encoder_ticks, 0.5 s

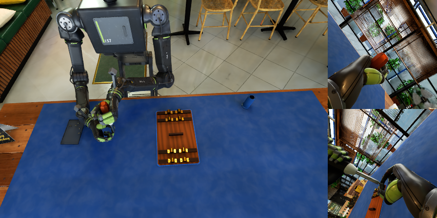R joints 15 12 -20 85 103 -30 8, 537 -6 125, 7 100 6, 100 -7 0, 0, tips 19 39 107, 20 51 108, 7 45 63, -10 42 57, -22 41 52. L joints 30 6 -45 107 -42 -48 146, 570 -42 309, 66 -74 14, -74 -67 -6, 0, tips 35 -64 102, 19 -38 68, 5 -36 68, -9 -32 64, -21 -30 62. Torso joints 391. Base. Camera 860 225 824, -53 0 -85, 4 100 -2
2217,2189,1815,3019,3225,1710,2134,0,19,39,107,20,51,108,7,45,63,-10,42,57,-22,41,52,2389,2115,1537,3263,1572,1505,3714,0,35,-64,102,19,-38,68,5,-36,68,-9,-32,64,-21,-30,62,391,0,0,2048

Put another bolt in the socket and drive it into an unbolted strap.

2217,2189,1815,3019,3225,1710,2134,0,20,43,104,20,48,106,7,45,63,-11,42,57,-21,41,52,2391,2116,1536,3264,1578,1502,3708,0,35,-66,102,21,-48,58,5,-46,58,-11,-43,53,-21,-40,47,391,0,0,2048
